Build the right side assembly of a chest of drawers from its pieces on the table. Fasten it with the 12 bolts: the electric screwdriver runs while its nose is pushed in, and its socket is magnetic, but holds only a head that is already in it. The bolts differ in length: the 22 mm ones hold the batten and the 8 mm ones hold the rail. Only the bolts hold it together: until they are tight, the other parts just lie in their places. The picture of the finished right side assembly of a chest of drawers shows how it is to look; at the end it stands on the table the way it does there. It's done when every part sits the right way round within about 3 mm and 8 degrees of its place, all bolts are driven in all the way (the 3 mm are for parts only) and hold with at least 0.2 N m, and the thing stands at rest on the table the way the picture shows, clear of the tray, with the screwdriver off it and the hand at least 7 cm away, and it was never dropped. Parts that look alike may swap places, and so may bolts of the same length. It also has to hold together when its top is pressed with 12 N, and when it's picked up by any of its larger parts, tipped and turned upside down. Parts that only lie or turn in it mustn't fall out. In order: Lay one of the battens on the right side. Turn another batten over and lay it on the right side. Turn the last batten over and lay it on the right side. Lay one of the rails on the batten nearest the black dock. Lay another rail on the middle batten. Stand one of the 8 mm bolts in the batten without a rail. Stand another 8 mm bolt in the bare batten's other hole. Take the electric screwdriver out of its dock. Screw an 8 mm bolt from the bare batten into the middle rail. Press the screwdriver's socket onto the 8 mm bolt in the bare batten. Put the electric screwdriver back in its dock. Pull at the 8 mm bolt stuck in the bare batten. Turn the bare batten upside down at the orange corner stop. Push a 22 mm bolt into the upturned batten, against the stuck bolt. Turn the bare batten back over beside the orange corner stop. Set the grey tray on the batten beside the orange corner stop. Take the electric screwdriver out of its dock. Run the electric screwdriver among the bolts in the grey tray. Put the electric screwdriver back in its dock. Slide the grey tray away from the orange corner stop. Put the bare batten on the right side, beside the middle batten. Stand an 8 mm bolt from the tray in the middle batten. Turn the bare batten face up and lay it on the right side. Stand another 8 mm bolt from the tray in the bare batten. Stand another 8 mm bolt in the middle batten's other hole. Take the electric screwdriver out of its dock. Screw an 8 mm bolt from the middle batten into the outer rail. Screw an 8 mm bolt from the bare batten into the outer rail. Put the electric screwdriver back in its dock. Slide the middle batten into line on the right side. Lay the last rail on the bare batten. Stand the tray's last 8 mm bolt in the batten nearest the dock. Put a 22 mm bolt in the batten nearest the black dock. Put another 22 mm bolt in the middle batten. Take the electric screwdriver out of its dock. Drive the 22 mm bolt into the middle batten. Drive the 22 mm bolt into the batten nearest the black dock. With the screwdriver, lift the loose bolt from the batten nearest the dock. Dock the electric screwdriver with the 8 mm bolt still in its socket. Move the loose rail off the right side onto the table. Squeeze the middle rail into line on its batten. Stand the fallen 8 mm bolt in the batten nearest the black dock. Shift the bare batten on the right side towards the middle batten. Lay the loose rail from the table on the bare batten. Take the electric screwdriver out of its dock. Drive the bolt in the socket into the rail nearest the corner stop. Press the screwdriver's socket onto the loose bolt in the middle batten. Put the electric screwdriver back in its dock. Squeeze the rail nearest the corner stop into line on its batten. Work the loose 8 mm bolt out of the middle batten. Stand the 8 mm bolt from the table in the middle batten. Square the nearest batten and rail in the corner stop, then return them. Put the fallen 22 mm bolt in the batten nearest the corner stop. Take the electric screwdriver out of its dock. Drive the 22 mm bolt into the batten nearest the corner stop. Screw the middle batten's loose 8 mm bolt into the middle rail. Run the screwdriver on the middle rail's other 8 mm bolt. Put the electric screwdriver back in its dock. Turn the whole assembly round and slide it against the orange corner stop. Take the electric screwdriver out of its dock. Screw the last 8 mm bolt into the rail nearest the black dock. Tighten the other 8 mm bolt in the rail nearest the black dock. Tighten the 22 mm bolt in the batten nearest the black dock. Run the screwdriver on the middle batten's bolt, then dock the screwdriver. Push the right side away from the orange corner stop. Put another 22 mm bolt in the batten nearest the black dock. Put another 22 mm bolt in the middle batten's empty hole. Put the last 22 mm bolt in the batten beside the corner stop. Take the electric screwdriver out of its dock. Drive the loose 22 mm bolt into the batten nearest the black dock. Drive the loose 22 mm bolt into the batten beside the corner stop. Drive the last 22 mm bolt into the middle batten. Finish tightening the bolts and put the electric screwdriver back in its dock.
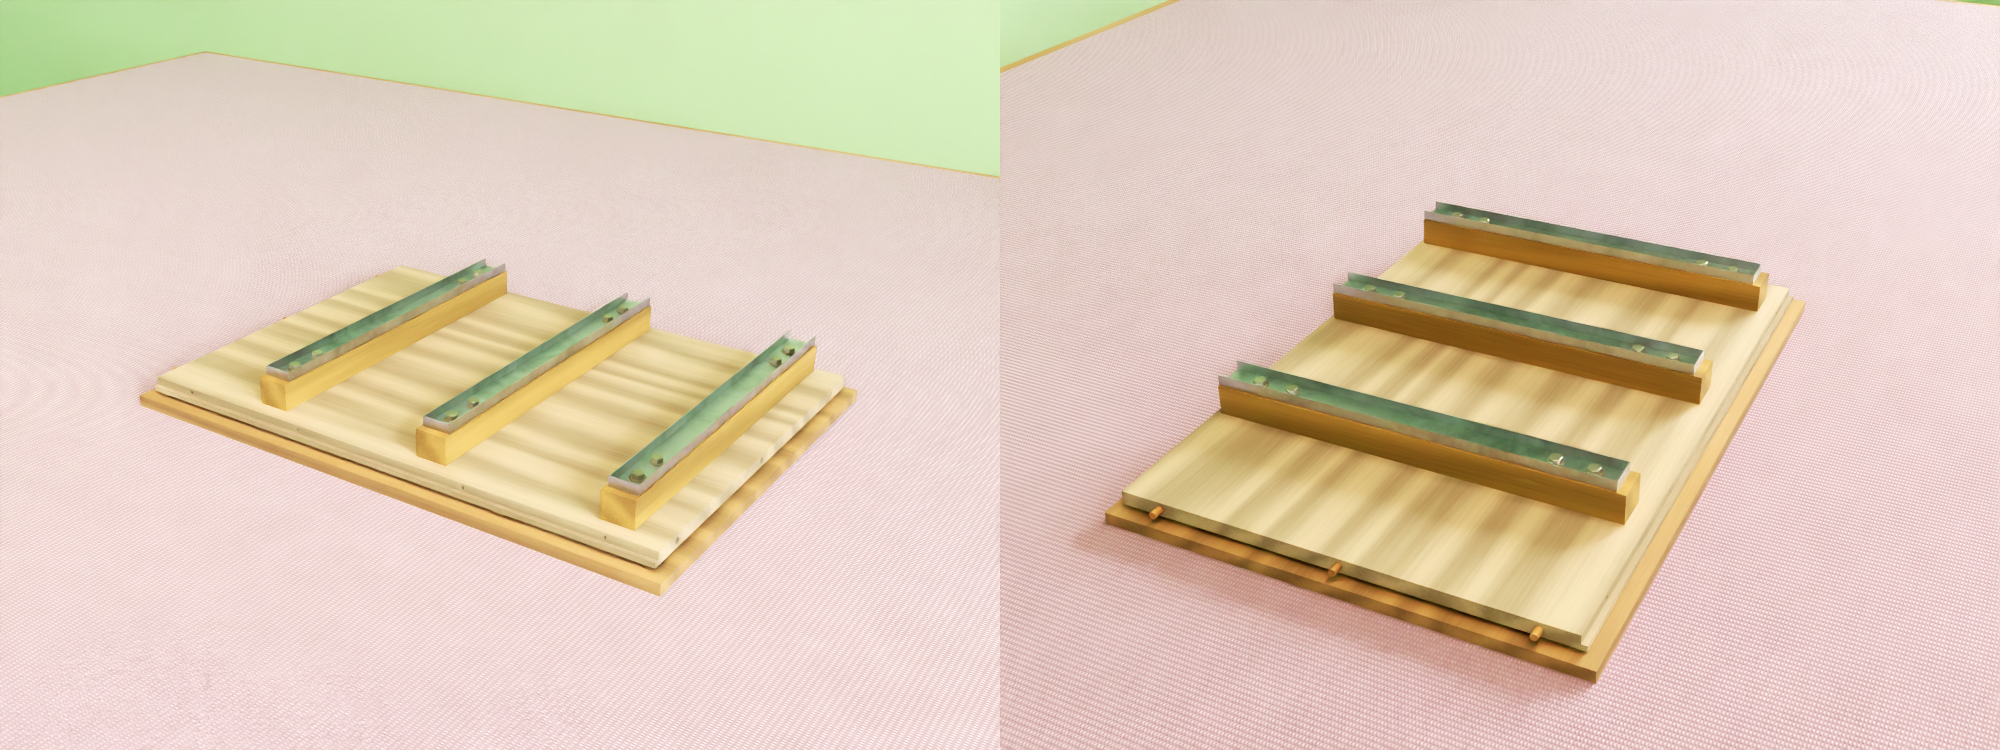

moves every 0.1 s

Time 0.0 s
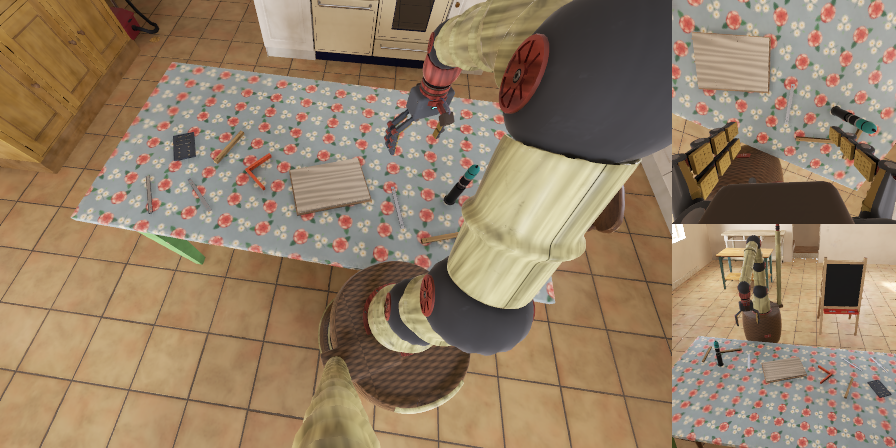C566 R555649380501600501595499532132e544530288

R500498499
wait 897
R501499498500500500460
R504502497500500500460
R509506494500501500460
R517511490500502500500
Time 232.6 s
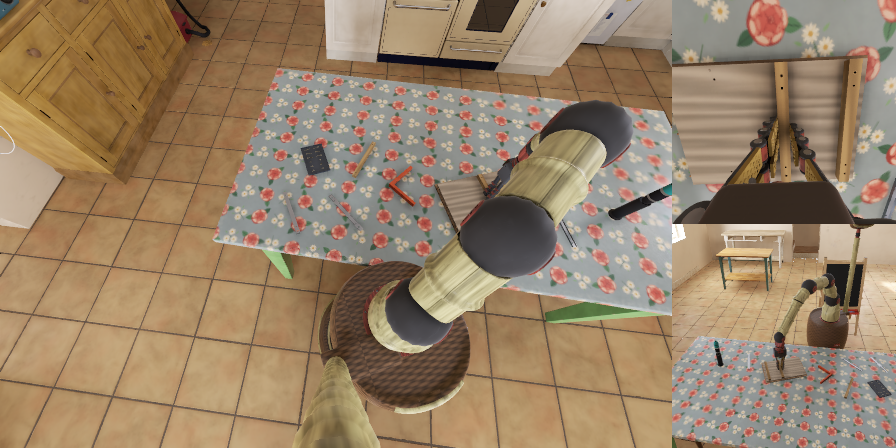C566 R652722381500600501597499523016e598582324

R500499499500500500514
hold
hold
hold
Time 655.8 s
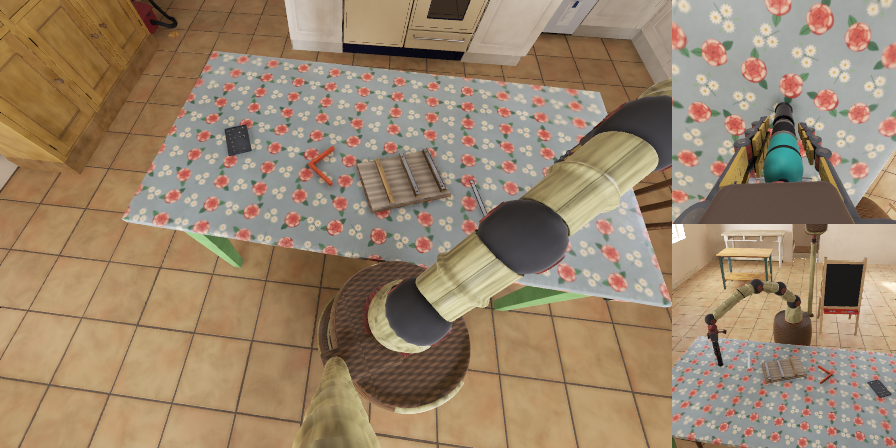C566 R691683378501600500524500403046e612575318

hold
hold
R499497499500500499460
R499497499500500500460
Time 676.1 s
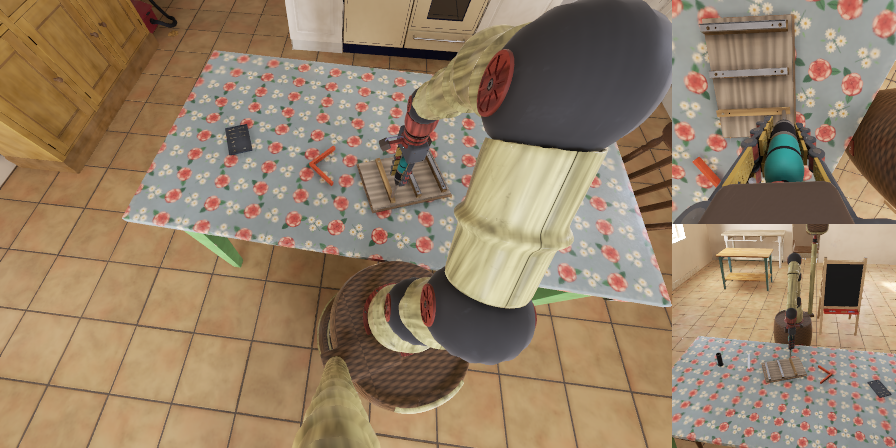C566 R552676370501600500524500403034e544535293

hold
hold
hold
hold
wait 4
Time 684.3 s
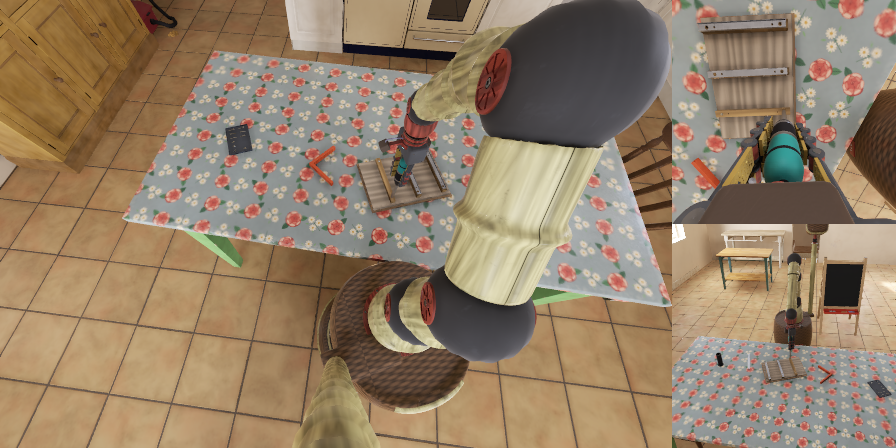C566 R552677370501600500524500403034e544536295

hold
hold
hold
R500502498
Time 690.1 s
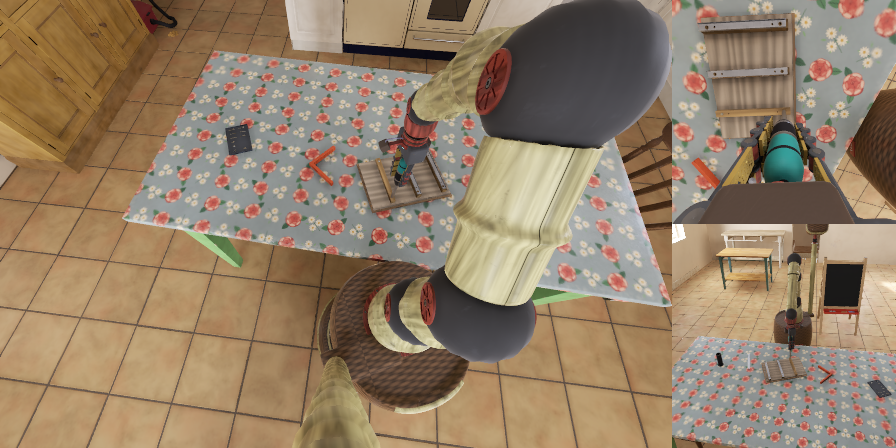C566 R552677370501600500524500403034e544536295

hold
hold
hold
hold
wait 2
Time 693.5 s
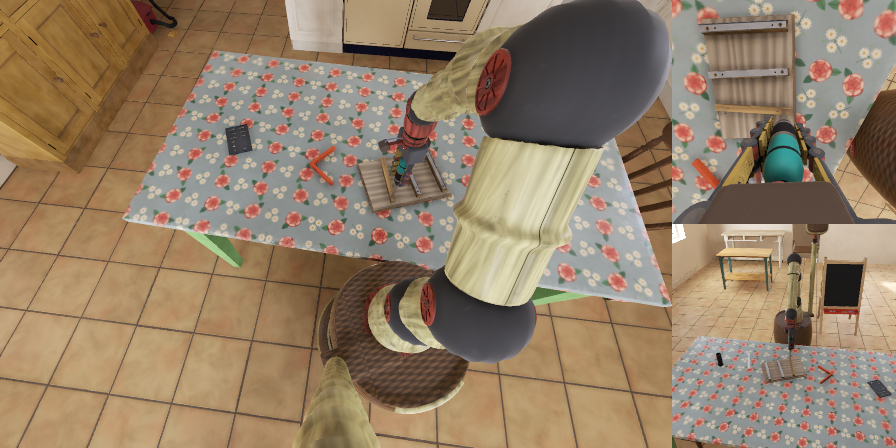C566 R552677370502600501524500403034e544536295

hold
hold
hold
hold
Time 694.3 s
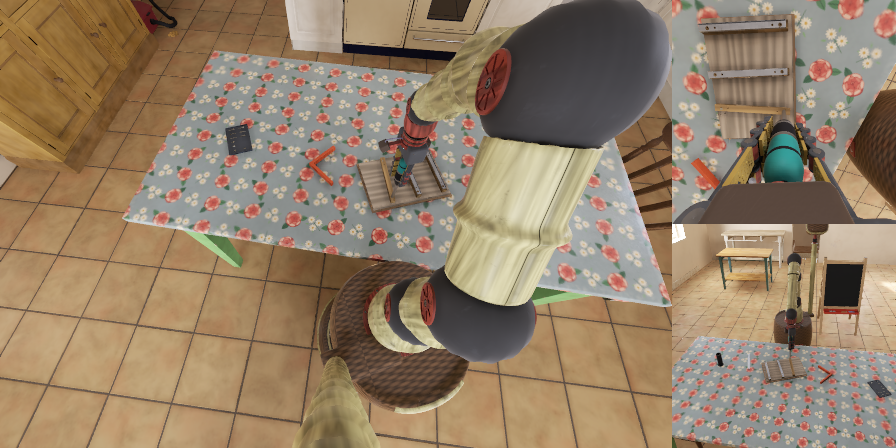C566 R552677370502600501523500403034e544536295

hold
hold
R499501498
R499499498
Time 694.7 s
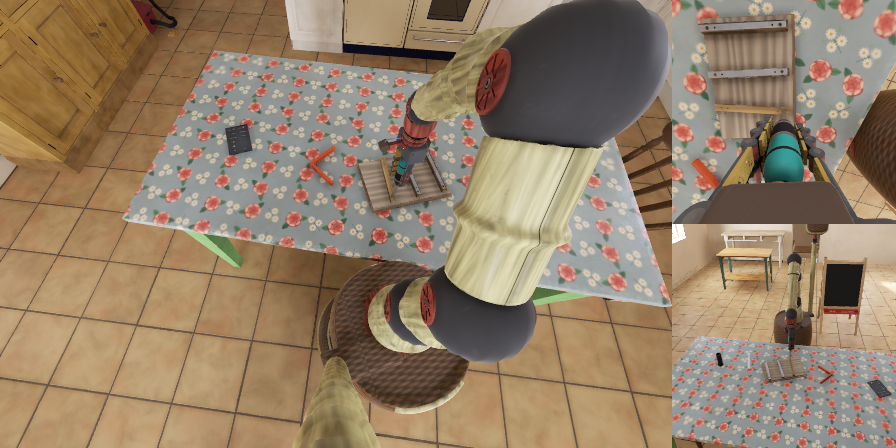C566 R552677370502600500524500403034e544536295

R499496498
R499495498
R500493498
R500491498
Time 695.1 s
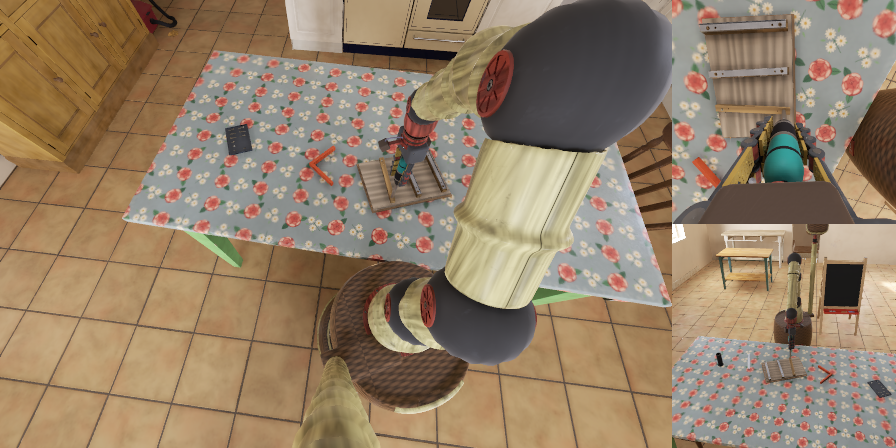C566 R552676369502600500524500403034e544535293

R500492498
R501494499
R501494500
R504492501
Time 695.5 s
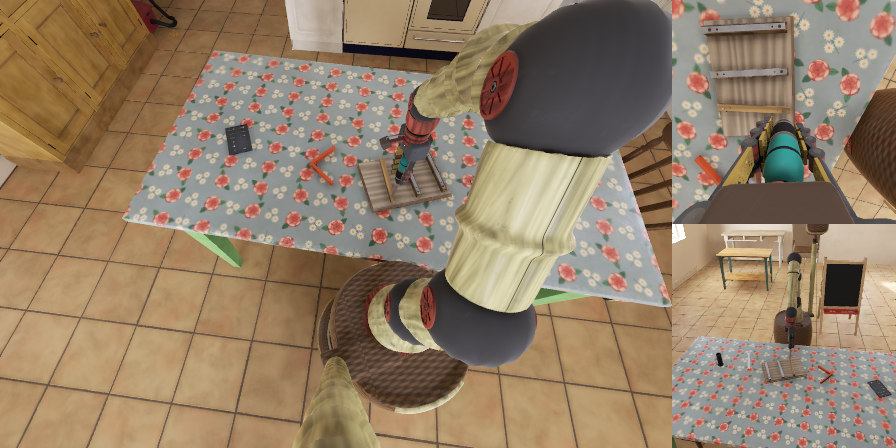C566 R552674369501600500524500403034e544535292

R509491504
R517491507
R526493509
R532494511
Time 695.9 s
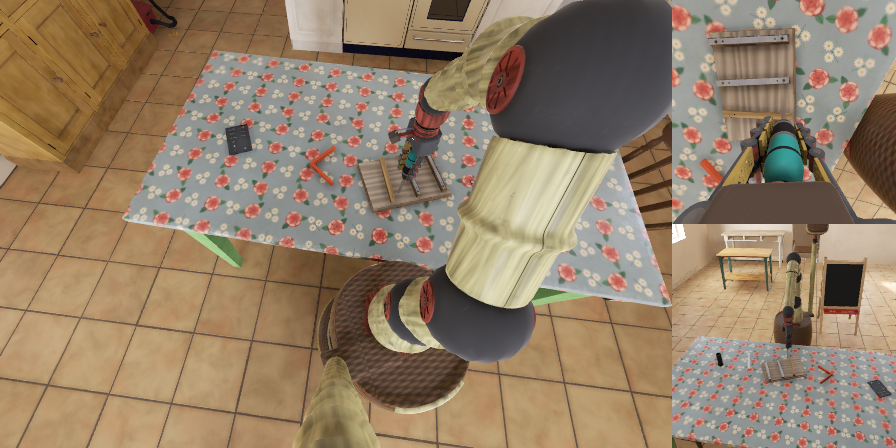C566 R557671372501600500524500403034e546535293

R536496514
R535499515
R529501512
R520502508
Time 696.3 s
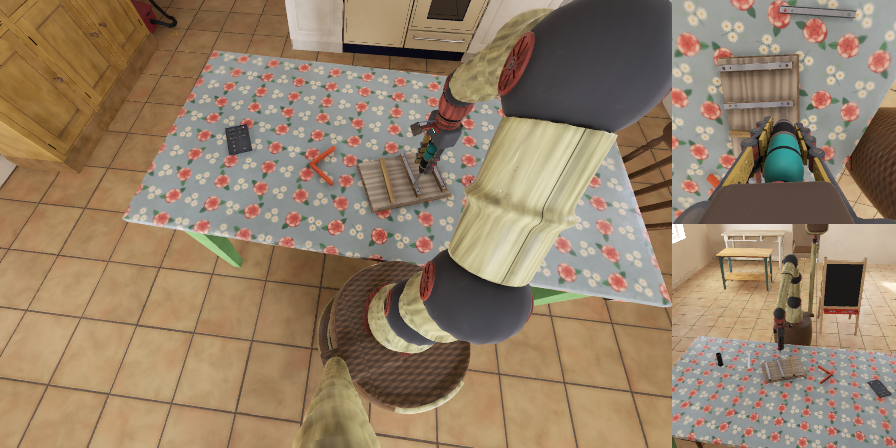C566 R573672378501600500523500403034e551537300

R512502503
R505502500
R501501499
hold
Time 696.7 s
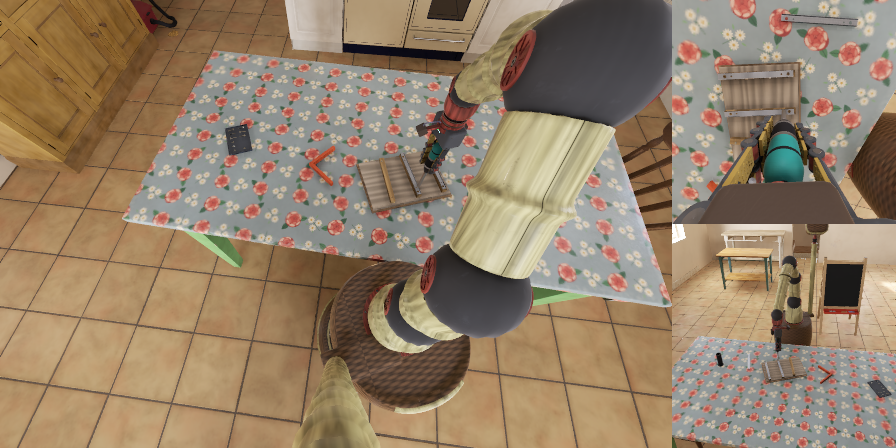C566 R577673380501600500524500403034e553538302

hold
hold
hold
hold
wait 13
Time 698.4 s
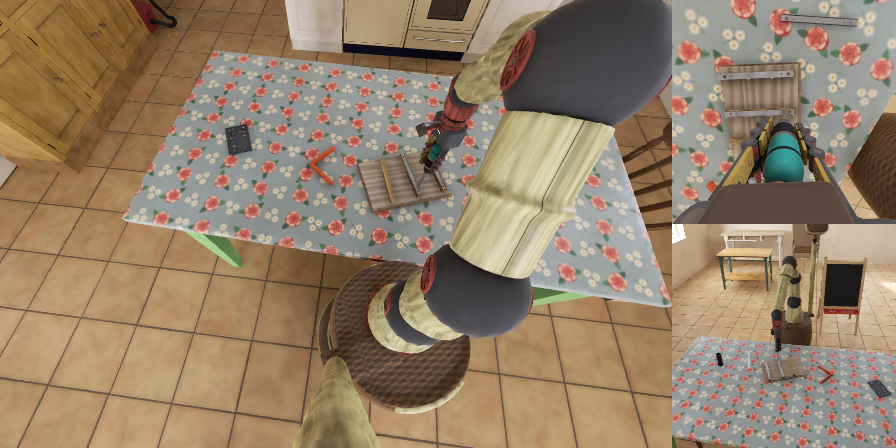C566 R577674380501600500524500403034e553538302

hold
hold
hold
hold
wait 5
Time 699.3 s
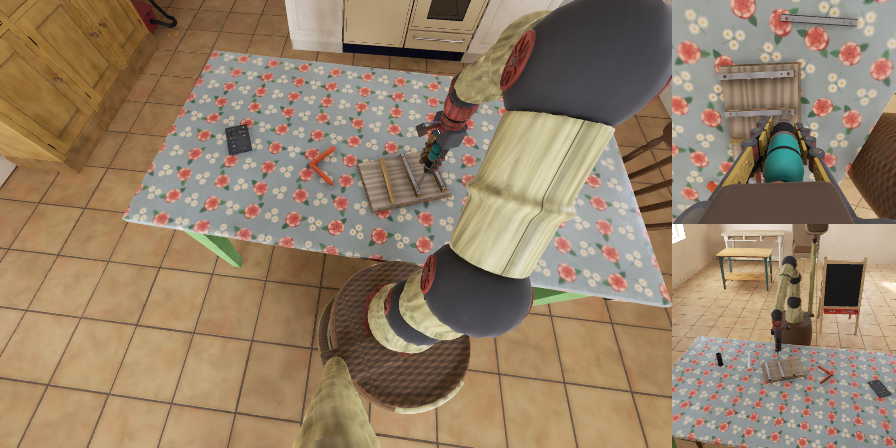C566 R577674380501600500524500403034e553538302

hold
hold
hold
hold
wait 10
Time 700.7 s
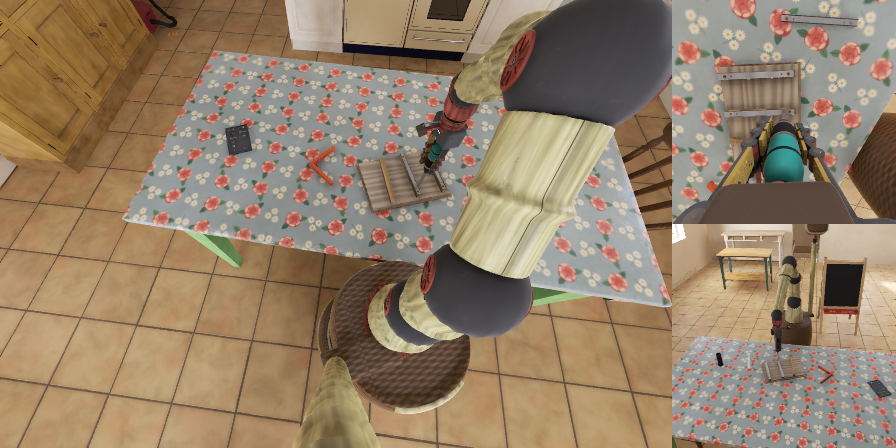C566 R577674380501600500524500403034e553538302

hold
hold
hold
hold
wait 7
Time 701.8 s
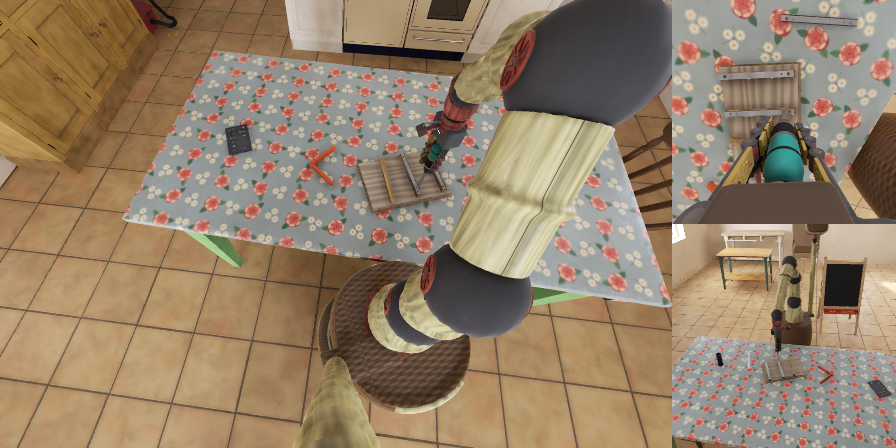C566 R577674380501600500524500403034e553538302

hold
hold
hold
hold
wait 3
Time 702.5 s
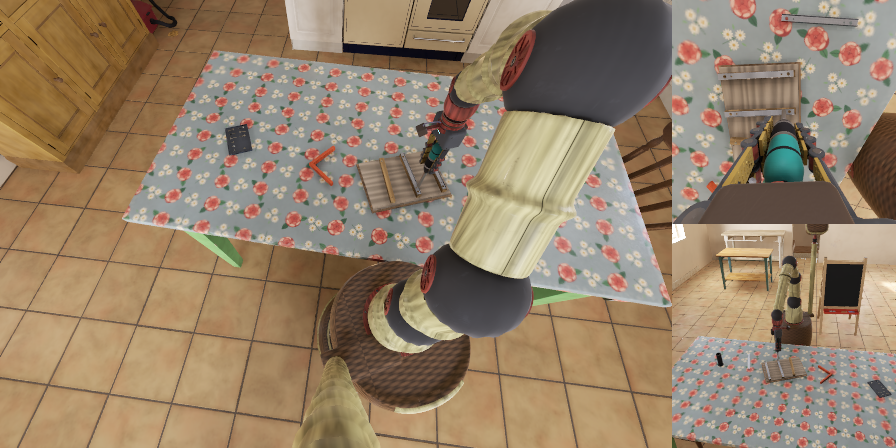C566 R577674380501600500524500403034e553538302

hold
hold
hold
hold
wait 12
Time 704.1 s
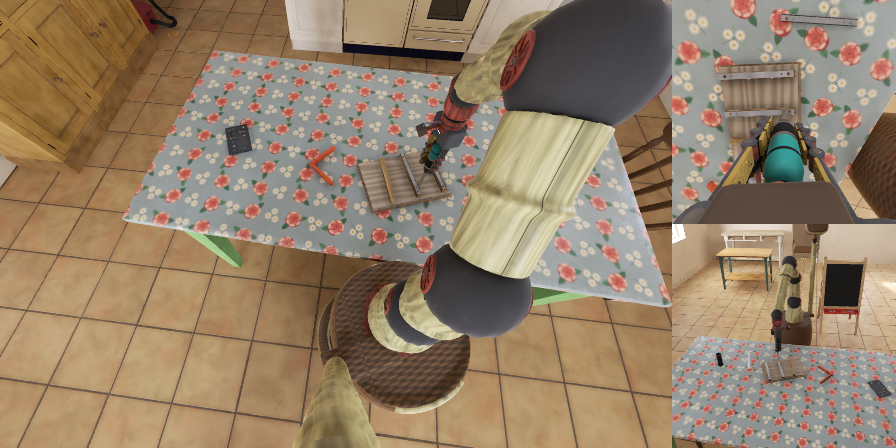C566 R577674380501600500524500403034e553538302

hold
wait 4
R498497499
R497498499
R496499499
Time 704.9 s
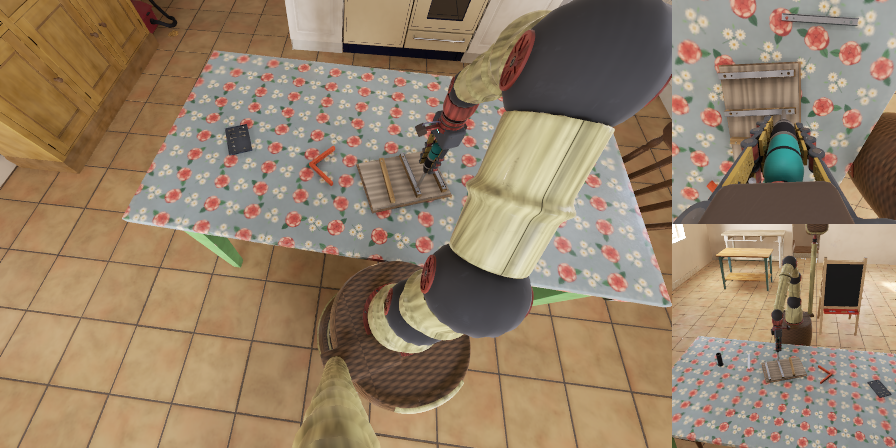C566 R576674380502600500524500403034e552538302

R497499499
R498499499
R499500499
R500500498
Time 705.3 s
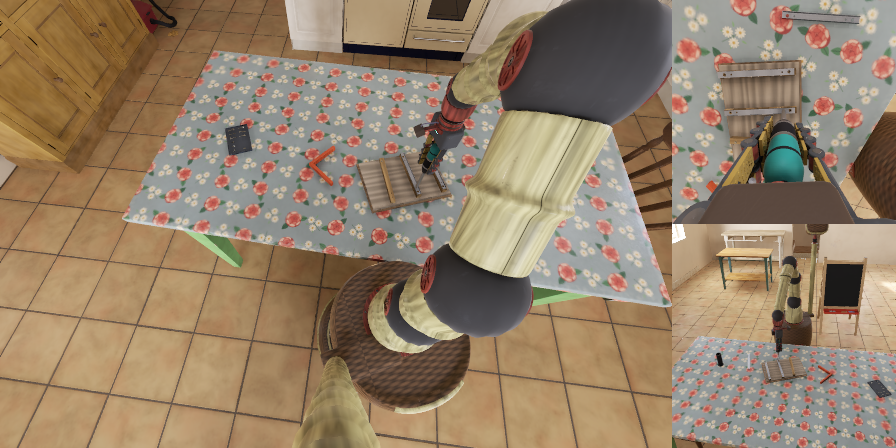C566 R575675380502600500524500403034e552538302

R500500498
R499500498
R499500499
R499500499
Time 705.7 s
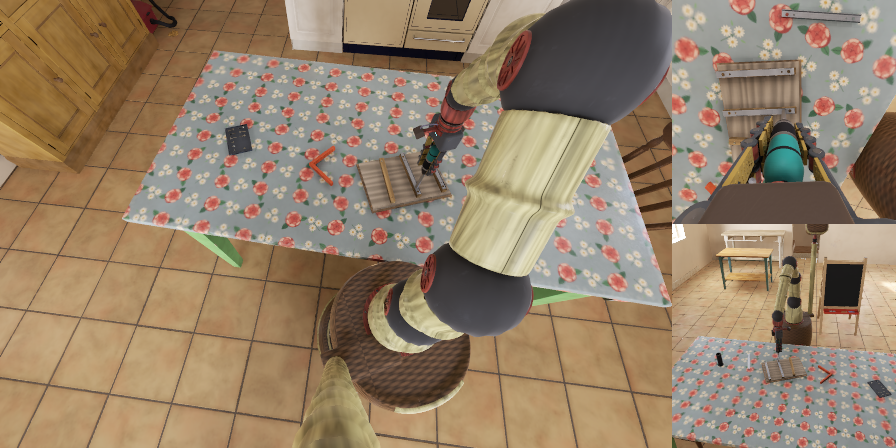C566 R575676380501600500524500403034e552539303

R500499499
R499497499
hold
hold
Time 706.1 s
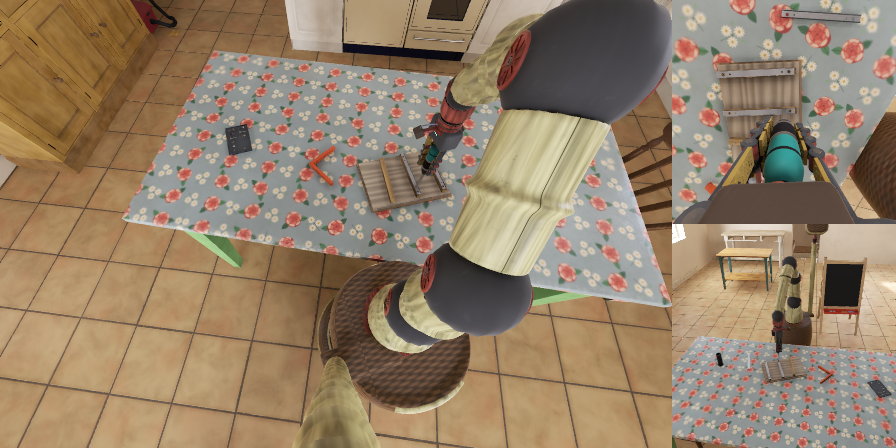C566 R575676380502600500523500403034e552539303

hold
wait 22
R500499498
R500501497
R499503498
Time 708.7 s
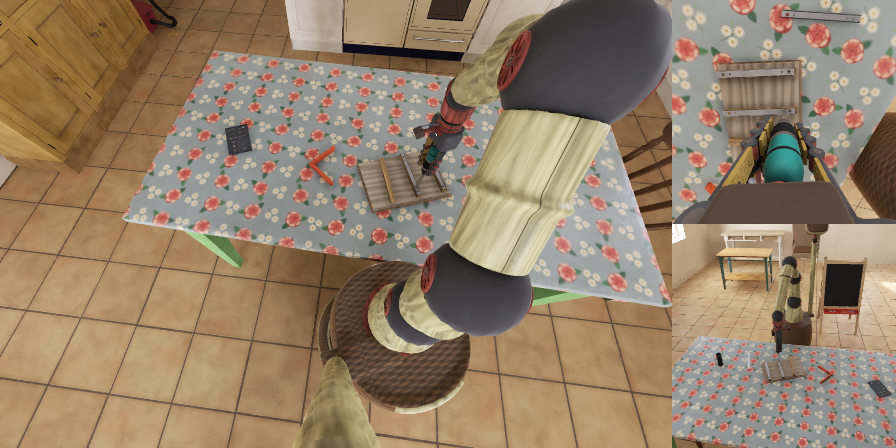C566 R576676380501600500524500403034e553539303

R499504498
R499502498500500500500
hold
R500502498
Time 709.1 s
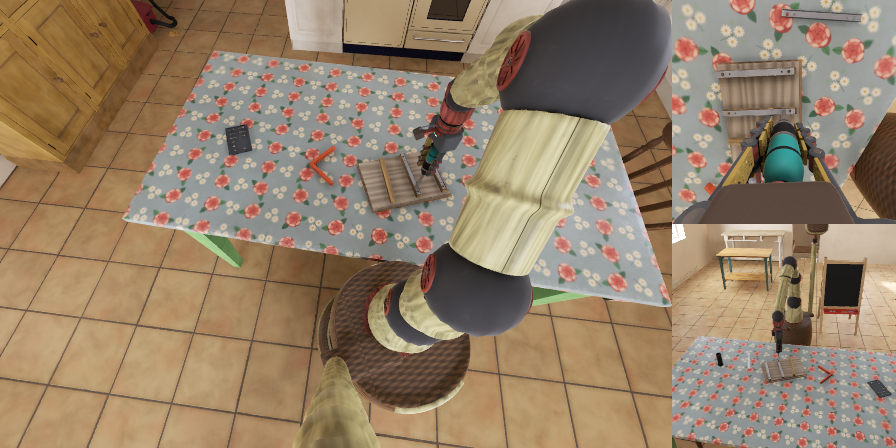C566 R575676380502600501524500403034e553539303

hold
hold
R499502498
hold
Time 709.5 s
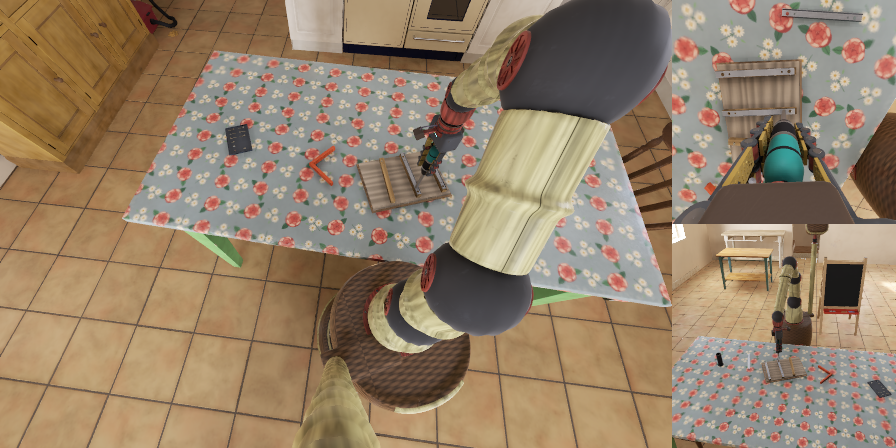C566 R576677380501600501524500403034e553539304

R499502498
hold
R499503498
hold
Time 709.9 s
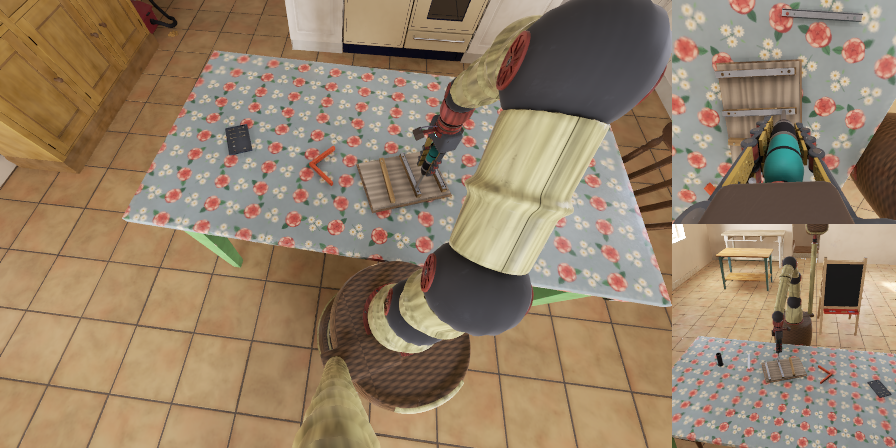C566 R575677380502600501524500403034e553539304

hold
hold
hold
R500502498
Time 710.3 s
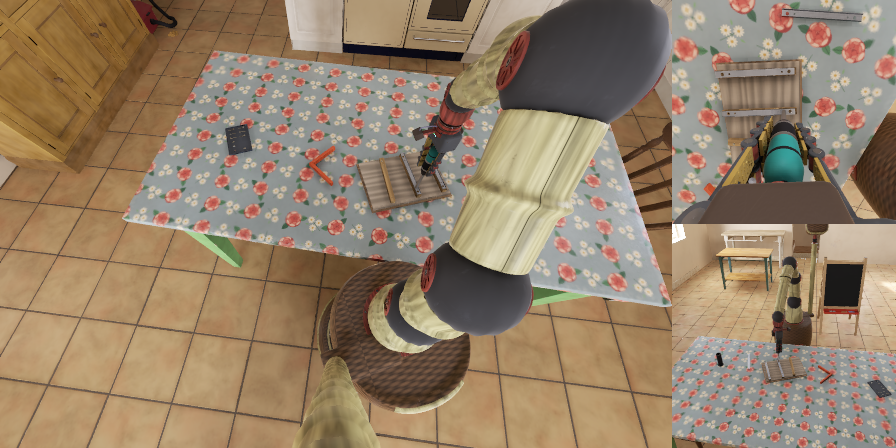C566 R575677380502600501524500403034e553539304

hold
hold
R499502498
R499503498
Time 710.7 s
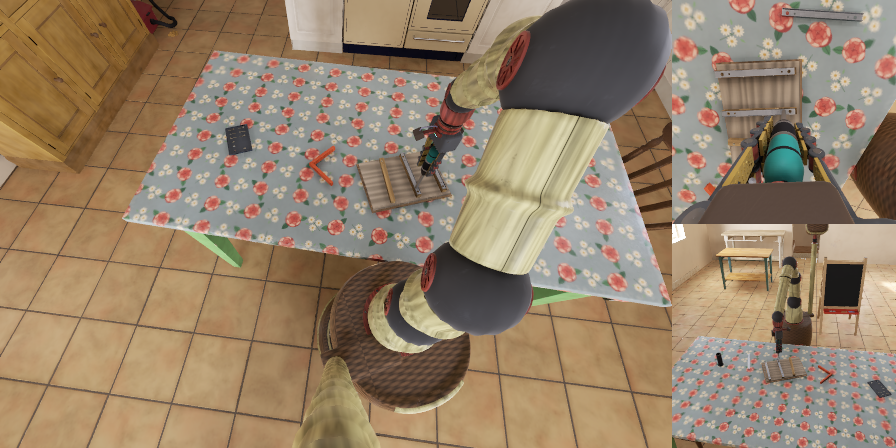C566 R576677380501600501524500403034e553539304

hold
hold
hold
hold
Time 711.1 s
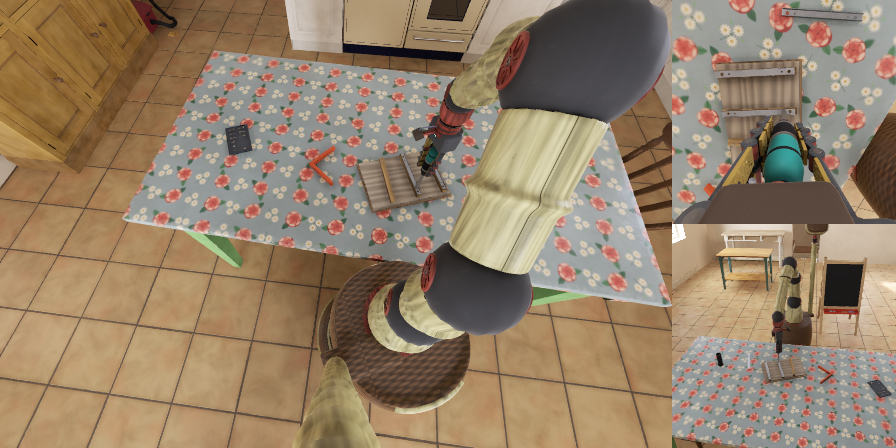C566 R576677380502600501524500403034e553539304

hold
hold
R499503498
hold
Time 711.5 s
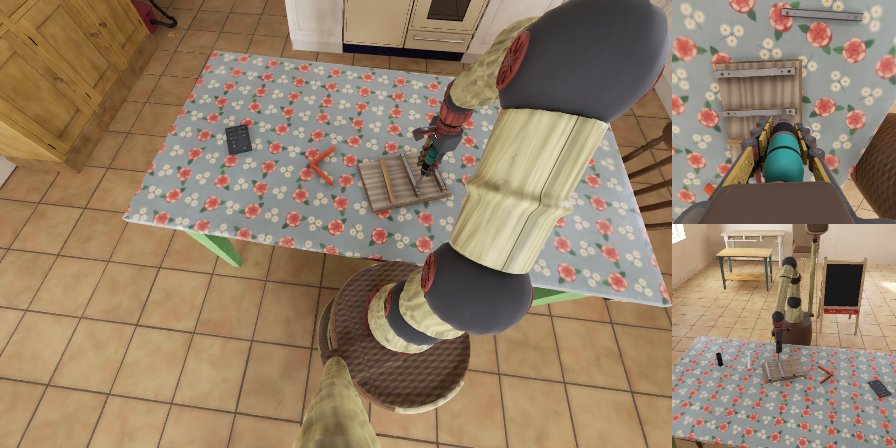C566 R576677380502600501524500403034e553539304

hold
hold
hold
hold
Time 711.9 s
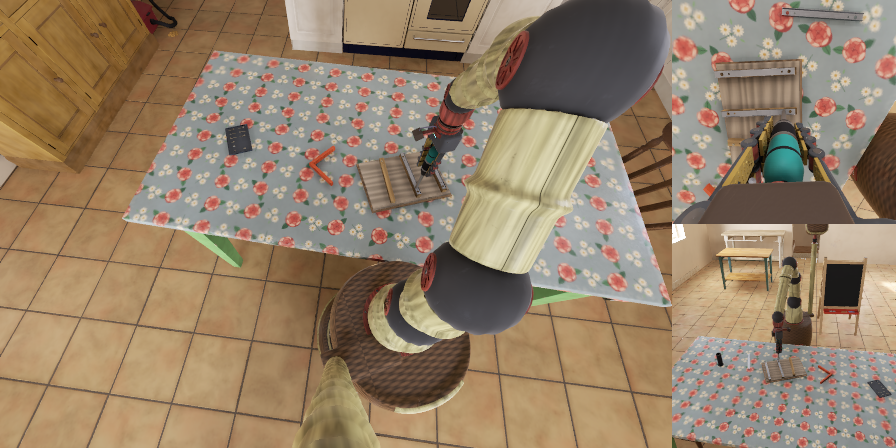C566 R575677380502600501524500403034e553539304

hold
R499501498
R499499498
R499499498
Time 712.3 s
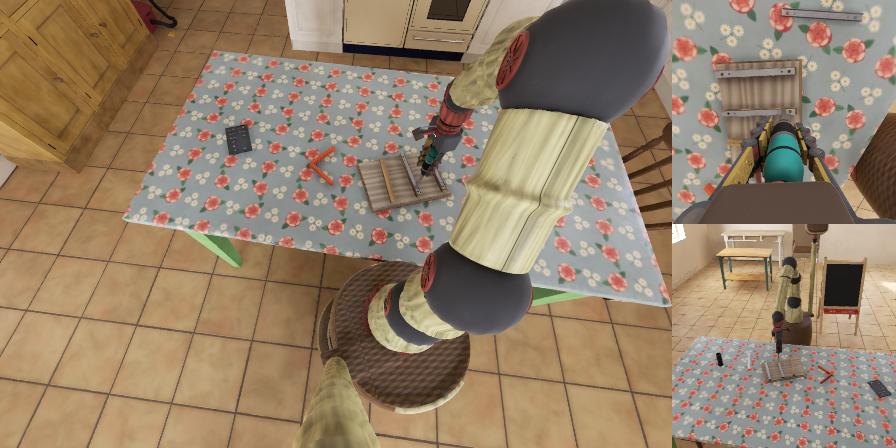C566 R575677380502600500524500403034e553539304

hold
R499500499
R499501500499500500500
R499501501
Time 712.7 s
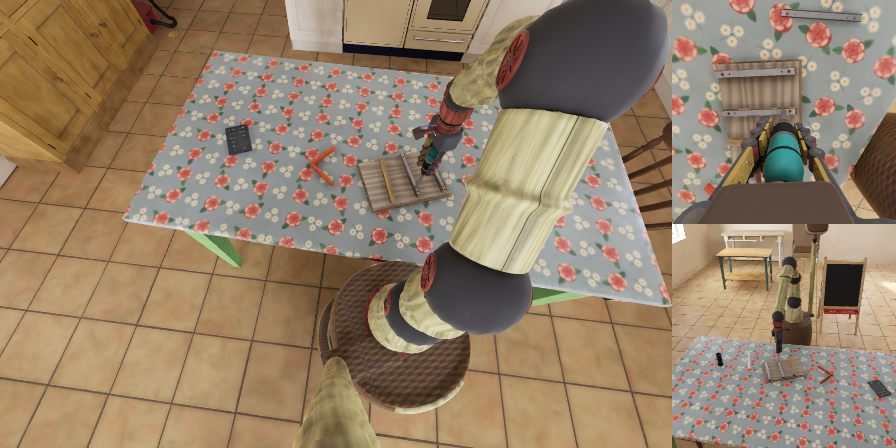C566 R575677380502600500524499403034e553539305

R499501501498500500500
R498500502497500499500
R498501504496500499500
R498501506494500499500
